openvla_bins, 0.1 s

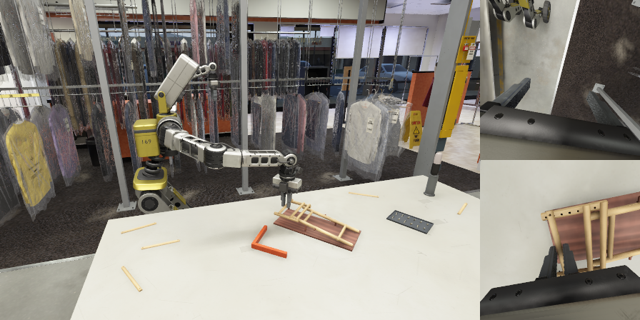R 197 188 1132, 2 94 34, 84 17 -52, 13. L -182 -430 1846, 2 94 34, -26 -32 91, 110. Base. Camera 630, -2 -94 -34

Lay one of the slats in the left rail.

128 128 128 128 128 128 28 128 128 128 128 128 128 255 128 128 128
